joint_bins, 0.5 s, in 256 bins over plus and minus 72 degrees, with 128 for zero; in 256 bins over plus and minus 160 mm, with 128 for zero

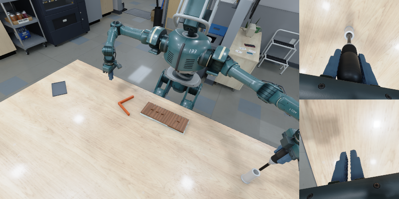R joints 65 90 -70 122 -92 86 -68, 332 -398 890, 0 0 -100, 98 18 0, 7. L joints 90 63 -60 51 -110 113 -91, 466 597 1033, 0 1 -100, 96 26 0, 33. Torso joints 345. Base. Camera 1006 233 1612, -64 -29 -71, -50 86 9

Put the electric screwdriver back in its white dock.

128 128 128 128 128 128 128 20 125 129 128 130 129 126 129 0 128 128 128 128
